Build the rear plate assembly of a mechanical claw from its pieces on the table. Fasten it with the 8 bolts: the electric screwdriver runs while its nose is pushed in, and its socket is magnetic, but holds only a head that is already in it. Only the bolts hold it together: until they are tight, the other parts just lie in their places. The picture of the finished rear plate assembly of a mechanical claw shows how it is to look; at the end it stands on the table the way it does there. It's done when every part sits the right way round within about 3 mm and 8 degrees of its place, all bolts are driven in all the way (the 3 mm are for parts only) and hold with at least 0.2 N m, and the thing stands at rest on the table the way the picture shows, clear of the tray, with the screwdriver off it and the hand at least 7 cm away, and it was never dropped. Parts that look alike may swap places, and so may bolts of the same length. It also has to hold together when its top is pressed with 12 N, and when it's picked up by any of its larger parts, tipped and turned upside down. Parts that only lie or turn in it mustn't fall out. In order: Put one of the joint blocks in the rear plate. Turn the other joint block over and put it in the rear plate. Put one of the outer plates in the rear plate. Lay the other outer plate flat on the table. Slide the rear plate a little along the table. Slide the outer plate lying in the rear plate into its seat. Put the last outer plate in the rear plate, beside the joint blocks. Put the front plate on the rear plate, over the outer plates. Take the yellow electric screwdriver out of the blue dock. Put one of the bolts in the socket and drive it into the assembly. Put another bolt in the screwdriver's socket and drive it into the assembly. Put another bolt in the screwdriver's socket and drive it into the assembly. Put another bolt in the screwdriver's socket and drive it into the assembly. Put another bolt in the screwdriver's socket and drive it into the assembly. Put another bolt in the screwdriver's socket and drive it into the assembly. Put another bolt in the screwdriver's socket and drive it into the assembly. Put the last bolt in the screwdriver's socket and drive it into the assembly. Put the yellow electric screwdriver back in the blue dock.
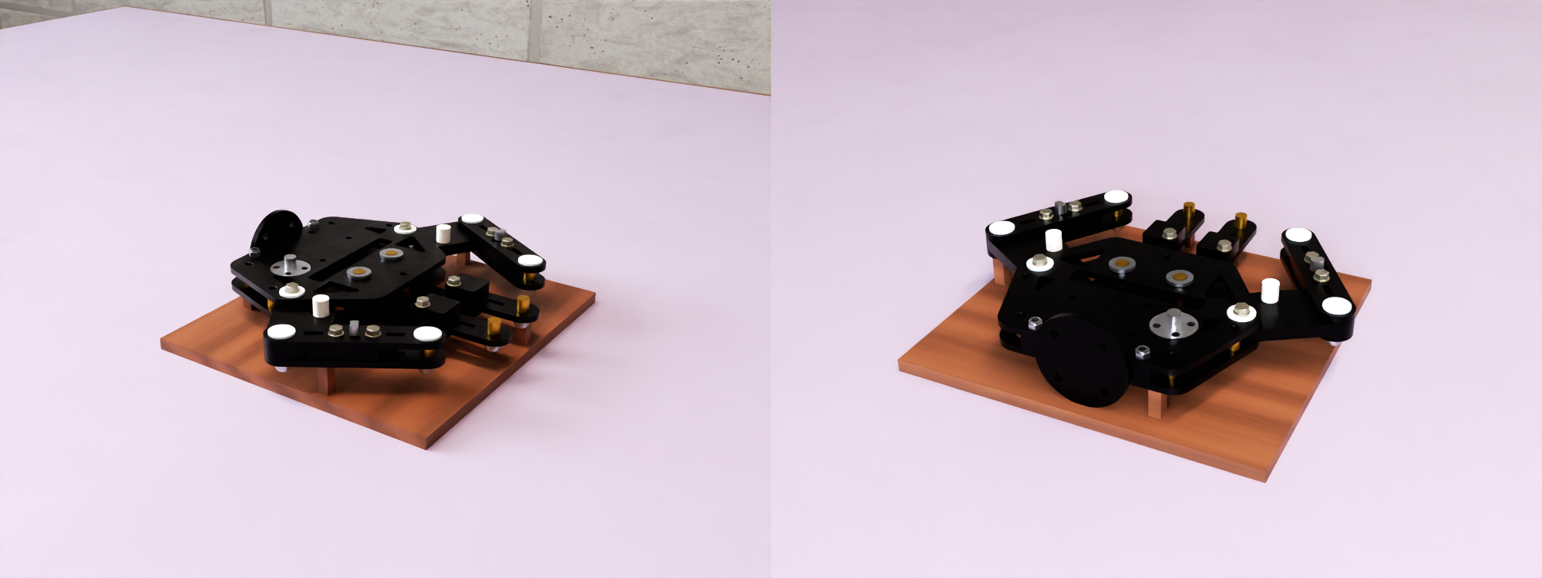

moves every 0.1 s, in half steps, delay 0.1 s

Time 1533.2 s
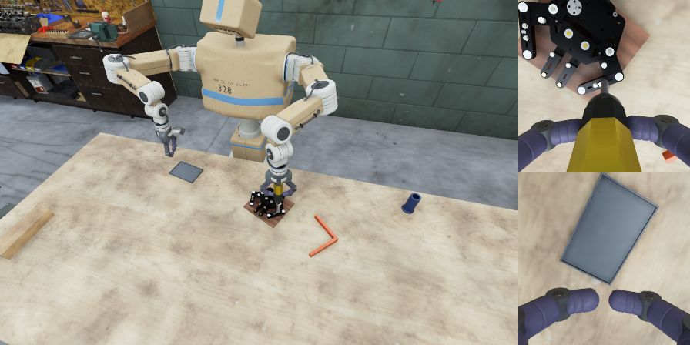C547 R391694466501600500497500400006t500488630i500512631e354606499 L509690395500600500600500497028t500523629i500478629e546608432

hold
hold
L501502502
hold
L501502504
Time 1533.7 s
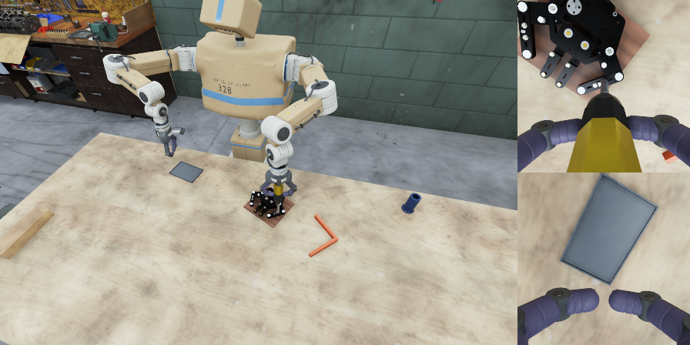C547 R391694466501600500497500400006t500488630i500512631e354606499 L509690394500600501600500497028t500523629i500478629e546608432

L501502504
hold
hold
L502502503
hold
